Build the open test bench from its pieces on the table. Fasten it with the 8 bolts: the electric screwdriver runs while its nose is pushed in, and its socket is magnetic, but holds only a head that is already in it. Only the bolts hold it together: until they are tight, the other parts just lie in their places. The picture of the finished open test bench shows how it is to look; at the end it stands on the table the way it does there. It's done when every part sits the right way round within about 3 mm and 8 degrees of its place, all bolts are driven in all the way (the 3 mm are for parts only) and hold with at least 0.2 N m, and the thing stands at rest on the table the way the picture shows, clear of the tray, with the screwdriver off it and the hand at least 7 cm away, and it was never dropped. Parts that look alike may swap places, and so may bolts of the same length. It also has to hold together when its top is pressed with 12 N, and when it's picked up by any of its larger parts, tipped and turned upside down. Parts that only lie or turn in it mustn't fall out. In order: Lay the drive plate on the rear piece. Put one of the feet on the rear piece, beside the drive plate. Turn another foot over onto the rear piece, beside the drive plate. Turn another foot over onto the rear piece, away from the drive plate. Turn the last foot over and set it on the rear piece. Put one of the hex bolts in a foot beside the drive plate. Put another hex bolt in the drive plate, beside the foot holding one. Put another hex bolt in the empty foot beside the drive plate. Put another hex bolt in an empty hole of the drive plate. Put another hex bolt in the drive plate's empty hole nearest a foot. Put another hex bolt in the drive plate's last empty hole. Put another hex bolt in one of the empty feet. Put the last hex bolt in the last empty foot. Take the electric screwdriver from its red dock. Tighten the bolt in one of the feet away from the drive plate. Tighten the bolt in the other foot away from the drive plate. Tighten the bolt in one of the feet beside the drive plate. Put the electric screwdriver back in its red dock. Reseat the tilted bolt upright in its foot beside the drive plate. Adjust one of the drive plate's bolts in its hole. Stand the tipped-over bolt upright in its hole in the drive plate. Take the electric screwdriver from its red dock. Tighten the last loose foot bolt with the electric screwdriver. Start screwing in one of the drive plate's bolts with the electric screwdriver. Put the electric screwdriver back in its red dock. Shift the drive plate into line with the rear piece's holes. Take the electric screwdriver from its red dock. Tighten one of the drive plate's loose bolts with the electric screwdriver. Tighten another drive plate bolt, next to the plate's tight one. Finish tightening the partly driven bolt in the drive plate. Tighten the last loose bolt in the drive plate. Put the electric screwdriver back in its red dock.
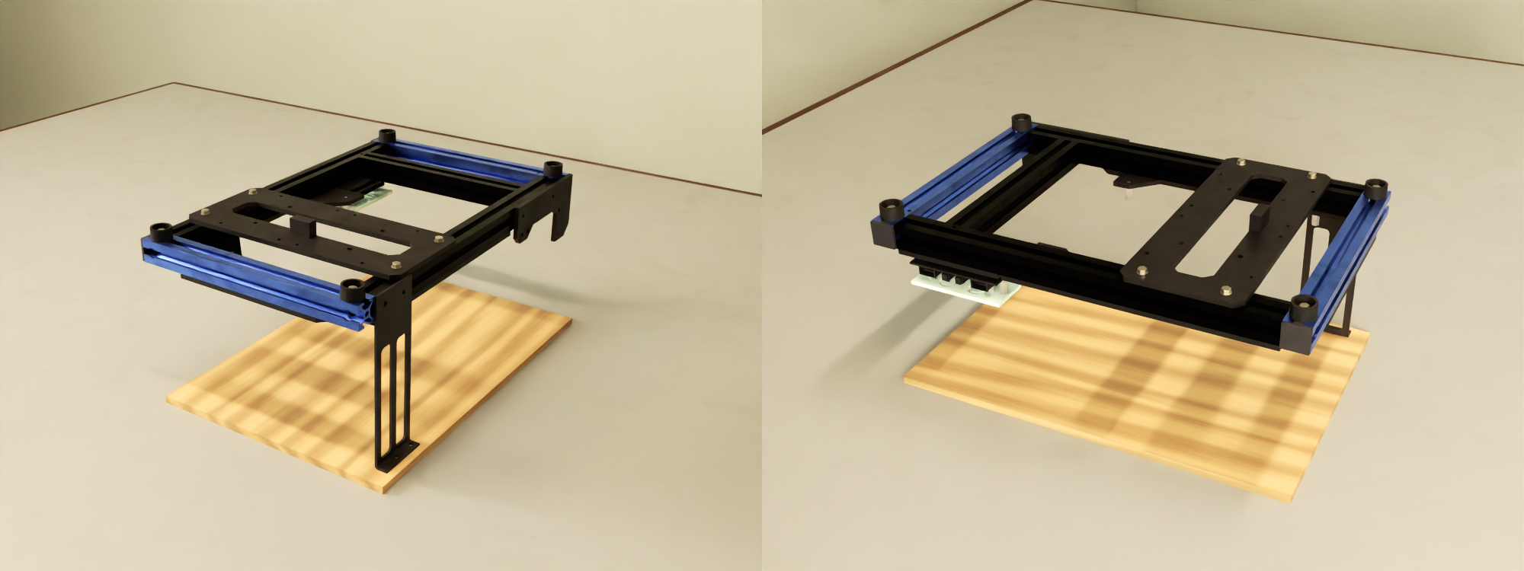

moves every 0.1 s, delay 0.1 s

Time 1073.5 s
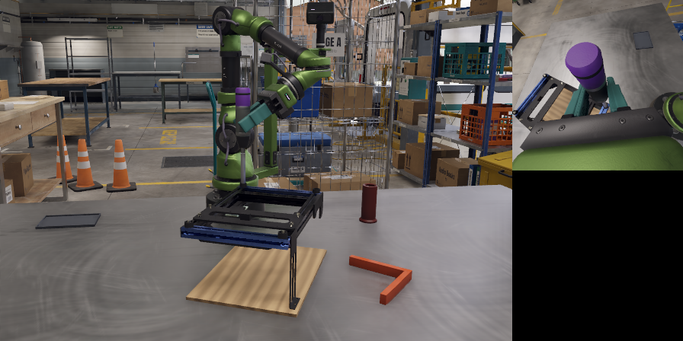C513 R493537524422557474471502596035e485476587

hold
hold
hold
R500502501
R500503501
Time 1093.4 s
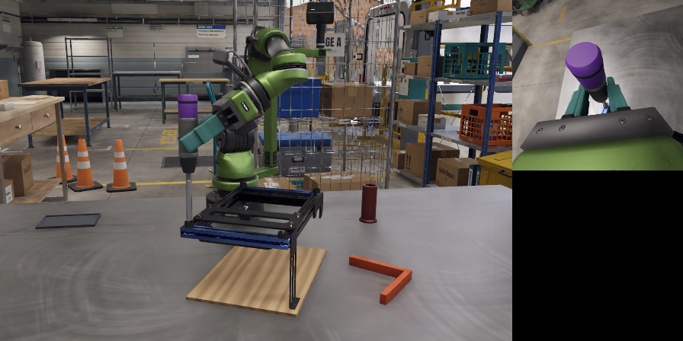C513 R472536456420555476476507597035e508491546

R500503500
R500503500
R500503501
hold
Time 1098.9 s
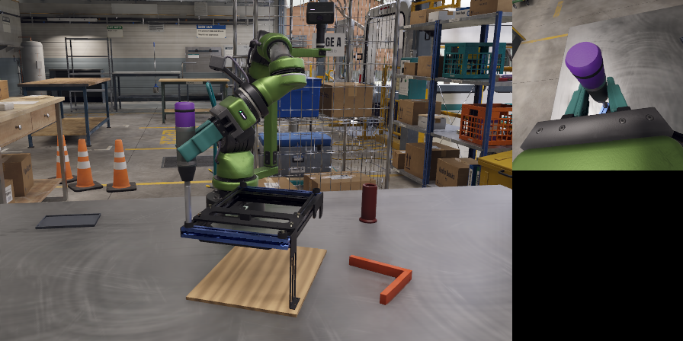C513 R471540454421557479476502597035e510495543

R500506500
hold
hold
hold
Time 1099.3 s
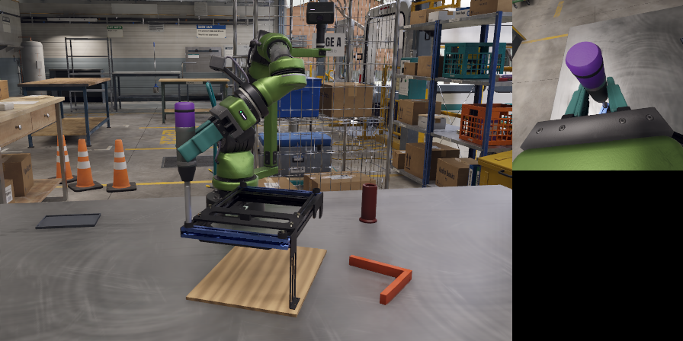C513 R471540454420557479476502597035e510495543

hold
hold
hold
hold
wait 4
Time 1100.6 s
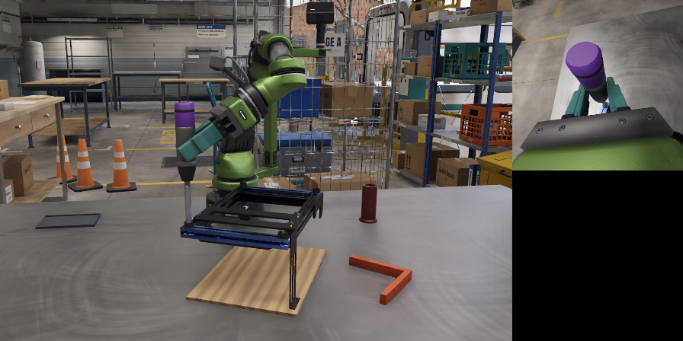C513 R471540454420557479476502597035e511495543

hold
hold
hold
hold
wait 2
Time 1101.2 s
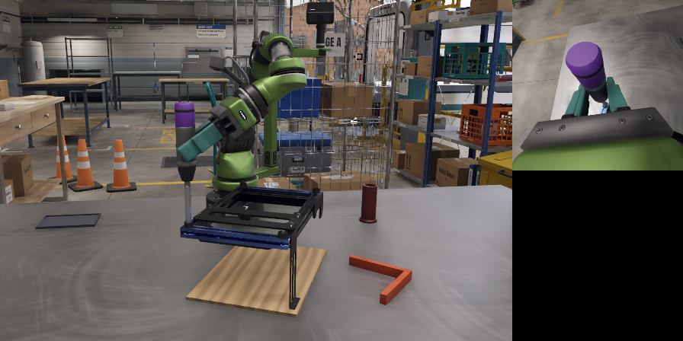C513 R471540454420557479476502597035e511495543

hold
hold
hold
hold
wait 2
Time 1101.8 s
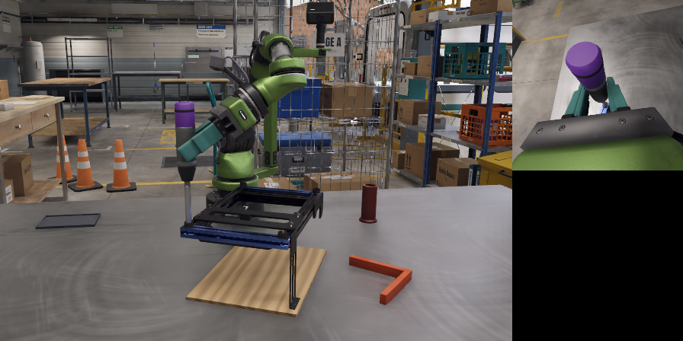C513 R471540454420557479476502597035e511495543

hold
hold
hold
hold
hold
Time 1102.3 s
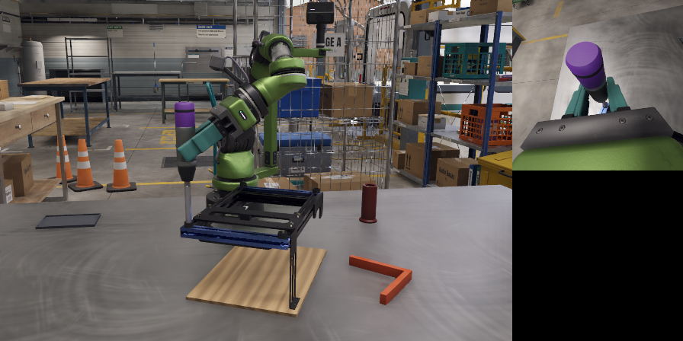C513 R471540454420557479476502597035e511495543

hold
hold
hold
hold
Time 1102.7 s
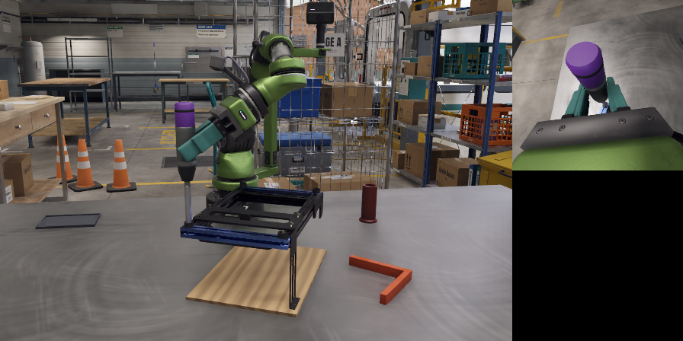C513 R471540454420557479476502597035e511495543

hold
hold
hold
hold
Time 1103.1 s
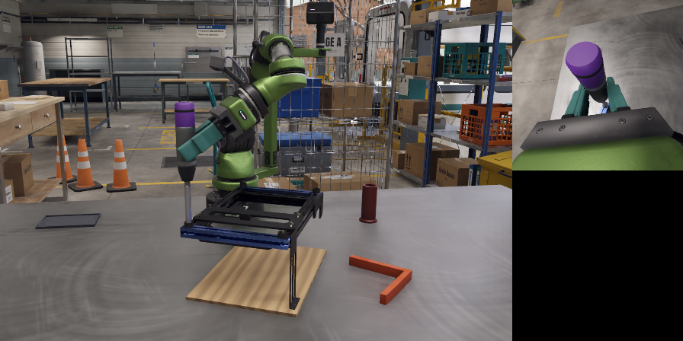C513 R471540454420557479476502597035e511495543

hold
hold
hold
hold
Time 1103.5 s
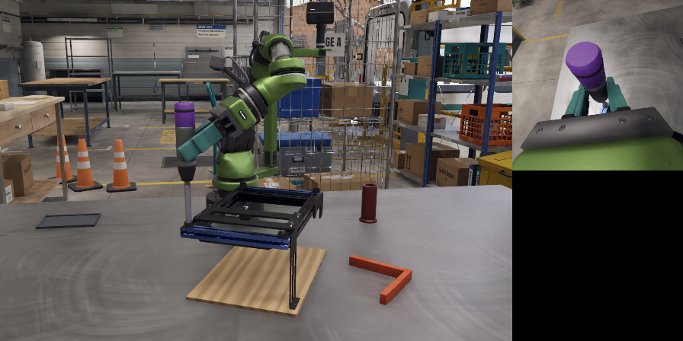C513 R471540454420557479476502597035e511495543

hold
hold
hold
R499503500
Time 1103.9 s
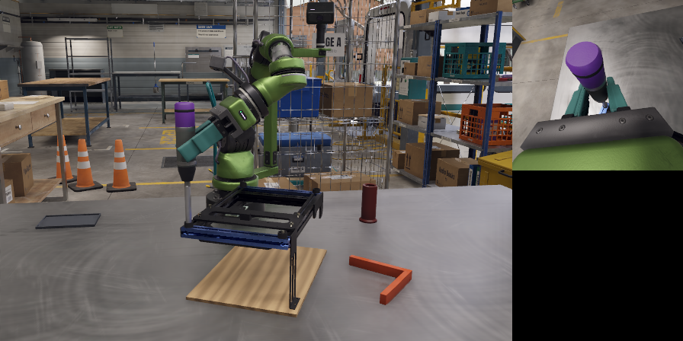C513 R471540454420557479476502597035e511495543

R499501500
R499499500
R499498500
R499497500
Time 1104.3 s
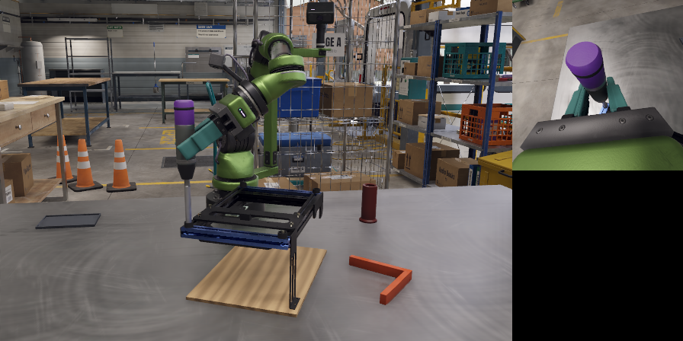C513 R471539454421557479476502597035e511495543

R499496500
R499493500
R500490500
R500489499
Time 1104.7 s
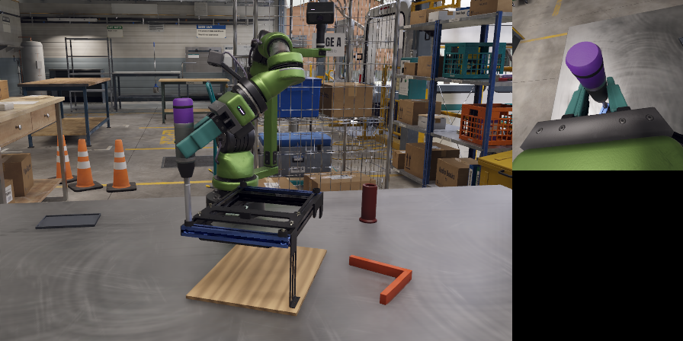C513 R471538454421558480476502597035e511495543

R502487498499499502500
R509484496499496502500
R522490493500492500500
R534496490500489500500
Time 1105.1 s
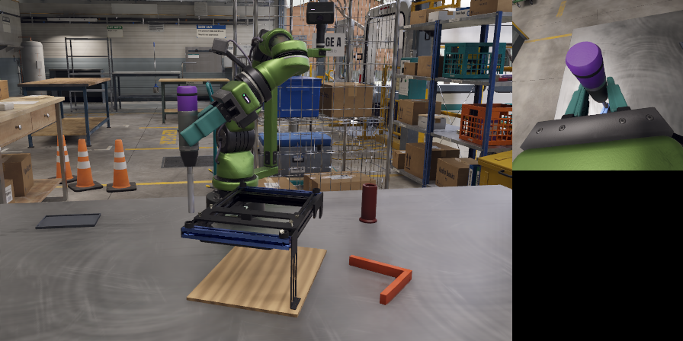C513 R474532453421557476472502596035e511494544

R543500489500486500500
R546501488500485500500
R546500487500485500500
R547500487500485500500
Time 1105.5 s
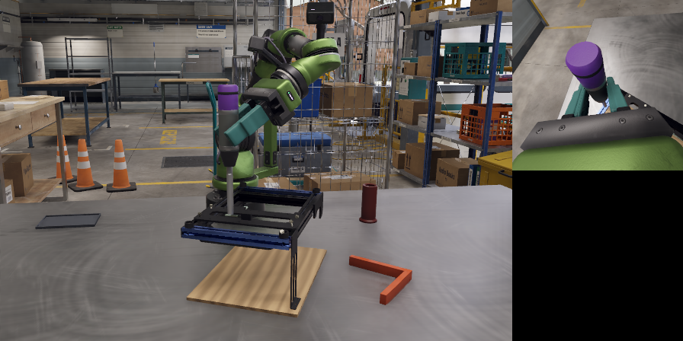C513 R492532448428557460452502588035e515494546

R542499490500486500500
R531500493500490500500
R520502495500493500500
R510504496
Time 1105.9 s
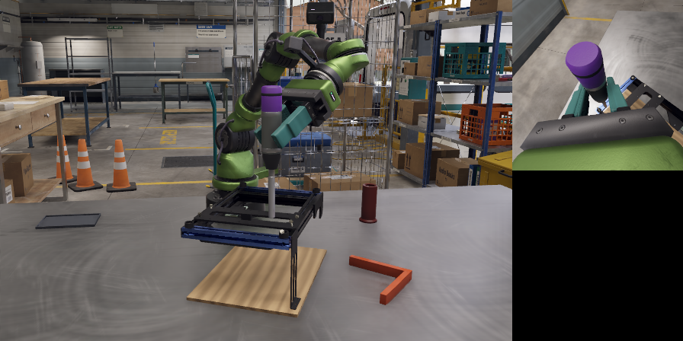C513 R509532444437557448437502578035e518495547

R504505498500499500500
hold
hold
hold
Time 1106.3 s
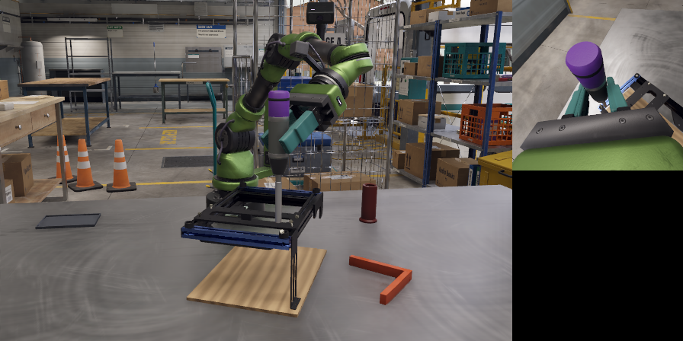C513 R510534443438557446436502576035e519496547

hold
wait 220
R504497504500499500500
R510492511500497499500
R519492522500495499500
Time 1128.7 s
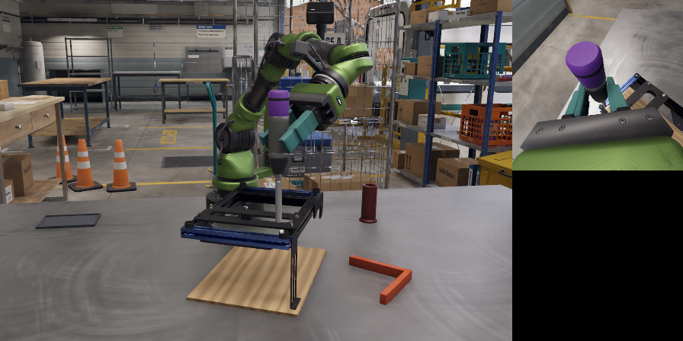C513 R511534444438557446435502576034e519495547

R527497534501493499500
R531502541502492499500
R530504542502492498500
R529505542502492499500
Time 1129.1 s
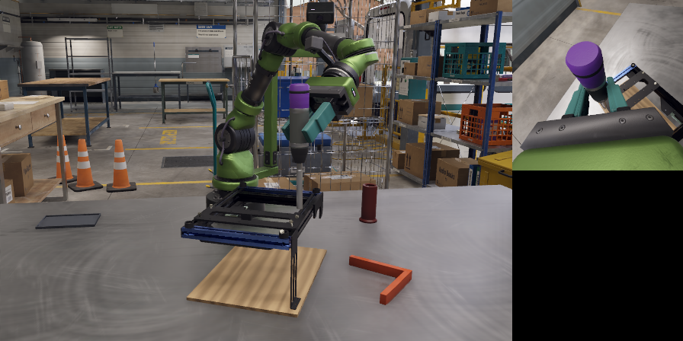C513 R522532458445559441428502569034e517487560

R529505541502492499500
R528505541502492499500
R527504540502491500500
R527504541501491500500
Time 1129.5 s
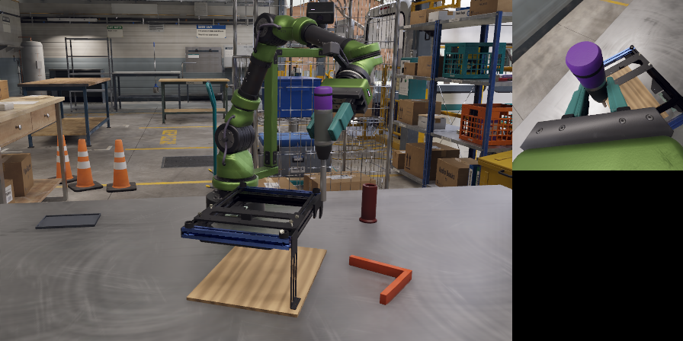C513 R534535476454562436419502559034e512482571

R527503542501491500500
R526502544501491500500
R525501544501490500500
R525502545500490501500
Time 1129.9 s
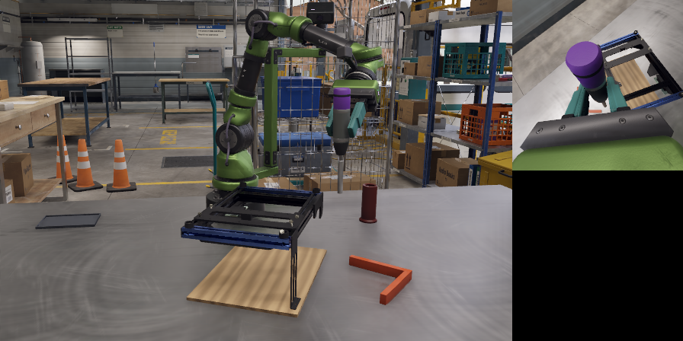C513 R546536495464562431411501546034e506479579

R524502545500490501500
R524502544500490500500
R523502544499489500500
R523503545499489501500
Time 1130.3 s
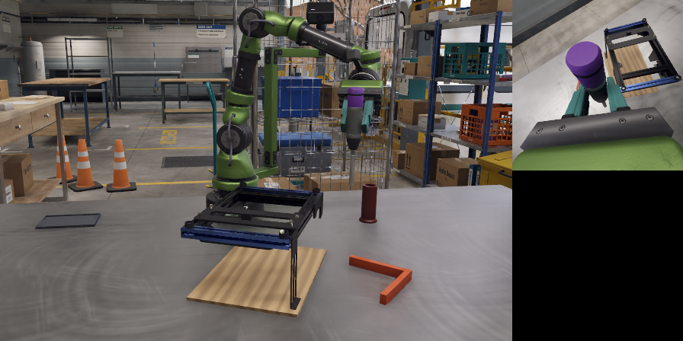C513 R557537515476562426405501532034e502477584

R523503545499489501500
R522504546499489500500
R520504547498488500500
R520502547498488500500
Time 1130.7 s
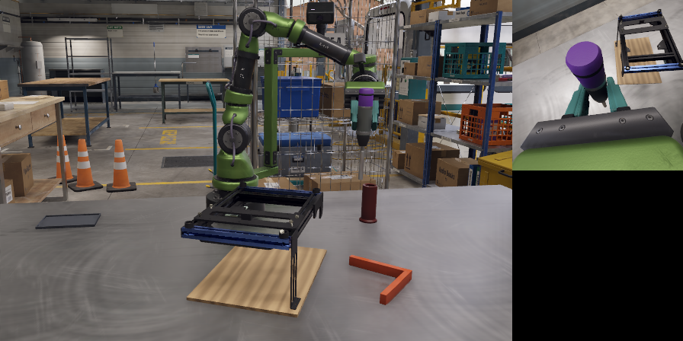C513 R567539536488561421401500515034e501477587

R519501547498488499500
R518503543498488499500
R516506537498490499500
R513509526498493500500
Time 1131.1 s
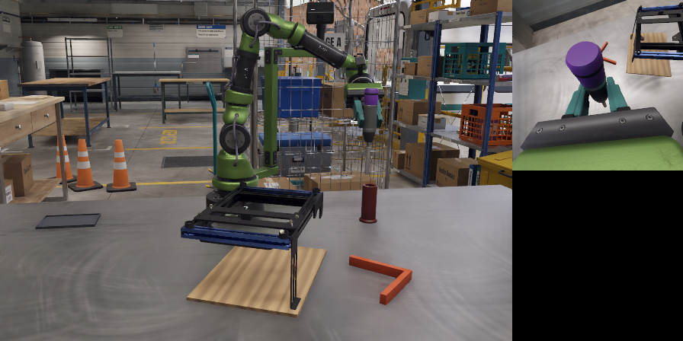C513 R575540556504558418400502496034e502477590

R508511515499496500500
R503510506
R501505502500499500500
hold
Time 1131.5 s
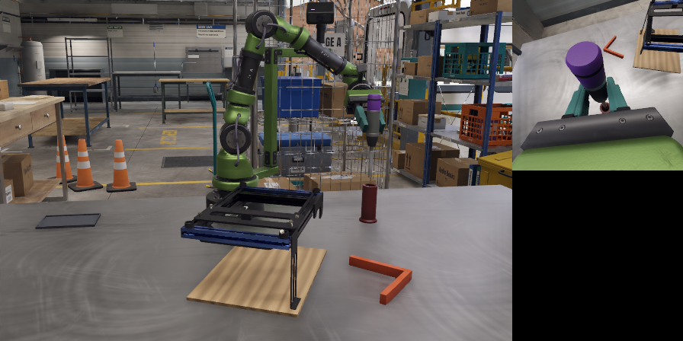C513 R578544564510556418401502489034e506478592

hold
hold
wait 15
R500503500
R500508501
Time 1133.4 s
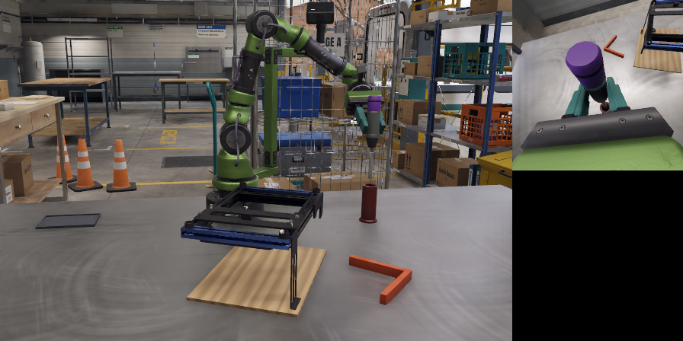C513 R579545564511556418401502488034e506478592

R500515501
R501522501
R501526501
R500527500
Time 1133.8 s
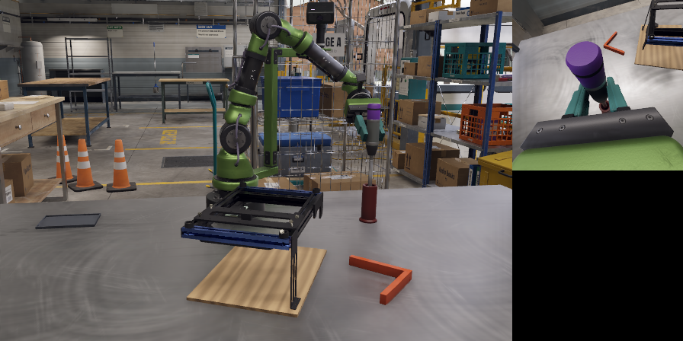C513 R579552564511556418401502488034e509479592

R499527500
R499528501
R499526501
R499521500
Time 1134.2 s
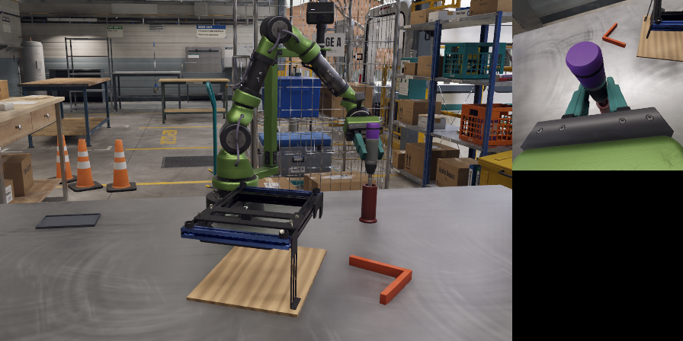C513 R579564565511556418401502488034e516481593

R499516500
R499511500
R500507501
R500505501
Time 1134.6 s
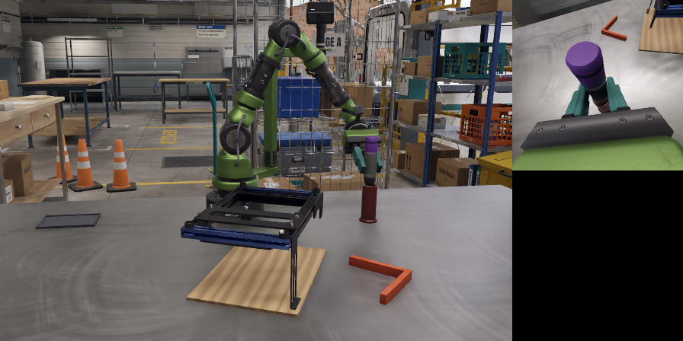C513 R578572565511556418401502488034e521484593

R499504501
R498503502
hold
hold
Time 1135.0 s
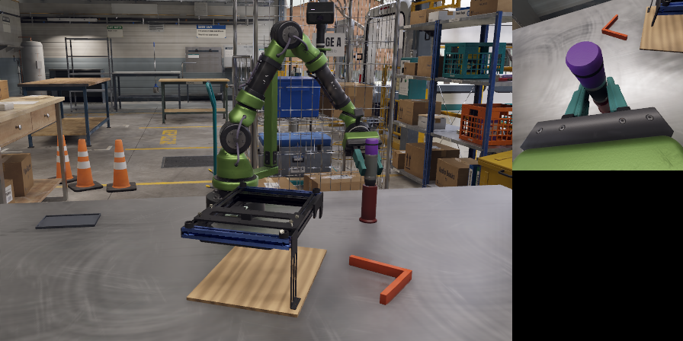C513 R579573565511556418401503488034e523484594

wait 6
R499504502501500501526
hold
hold
R499502500
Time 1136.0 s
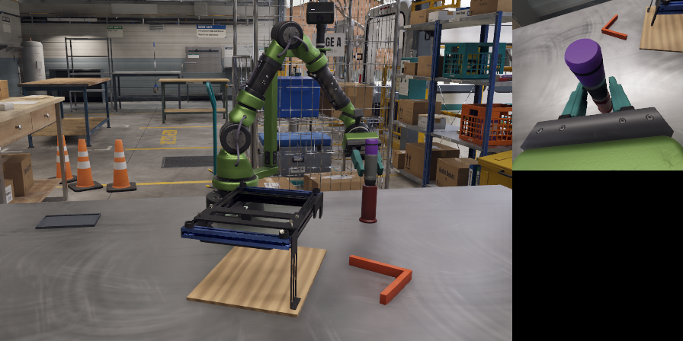C513 R579574565511556418401502488048e523484594

hold
hold
R500499502
R500497505
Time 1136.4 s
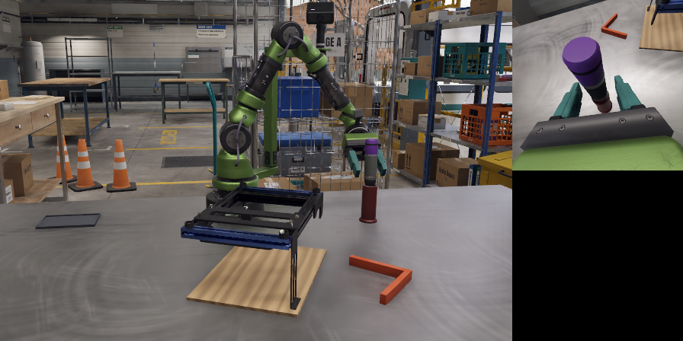C513 R578574565511556418401502488060e523484594

R499495511
R498494516
R498494518
R498493519
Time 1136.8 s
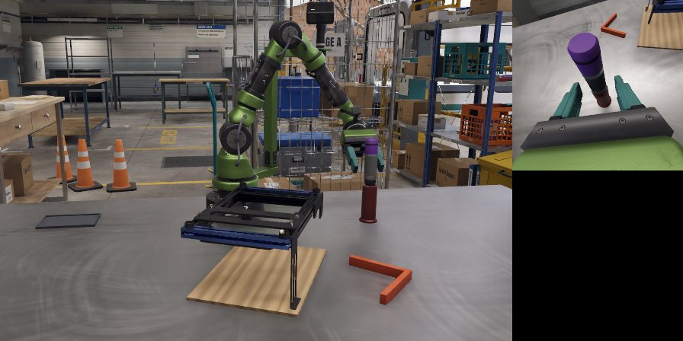C513 R578572570511556418401502488060e522484595

R498494517
R498497513
R499499509
R500499506
